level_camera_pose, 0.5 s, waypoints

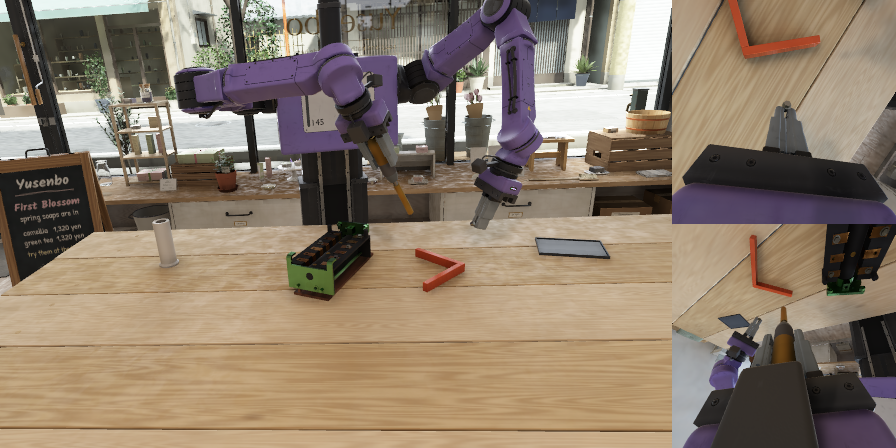R 85 215 940, 41 87 28, -85 25 47, 30. L 314 395 1020, -36 93 3, -31 -15 94, 4. Base. Camera 475, -2 35 94, 100 6 0
R521554485541587528415525547030 L579599505464593503469485594004 B500500500

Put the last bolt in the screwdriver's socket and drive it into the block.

R529559485548582532419527552000 L558599502443582501472480594000 B500500499
